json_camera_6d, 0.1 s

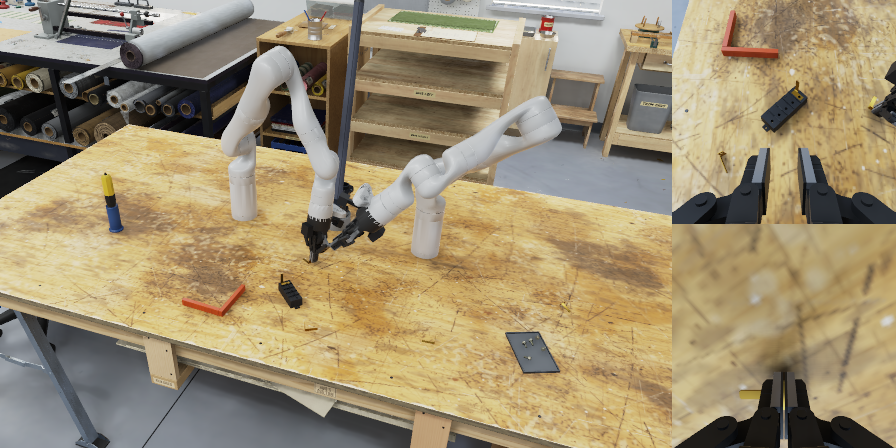R -70 98 1835, -14 88 45, 62 43 -65, 1. L 10 44 1534, -66 51 56, 31 -49 81, 20. Camera 1078, 3 -85 -53
{"right": {"position": [-0.070, 0.098, 1.835], "rotation": [0.770, -0.186, 0.610, 0.622, 0.430, -0.654], "gripper": 0.001}, "left": {"position": [0.010, 0.044, 1.534], "rotation": [-0.685, -0.710, -0.167, 0.310, -0.491, 0.814], "gripper": 0.020}}

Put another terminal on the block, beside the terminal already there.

{"right": {"position": [-0.069, 0.091, 1.829], "rotation": [0.771, -0.186, 0.609, 0.622, 0.429, -0.655], "gripper": 0.000}, "left": {"position": [0.010, 0.044, 1.534], "rotation": [-0.685, -0.710, -0.167, 0.310, -0.491, 0.814], "gripper": 0.019}}
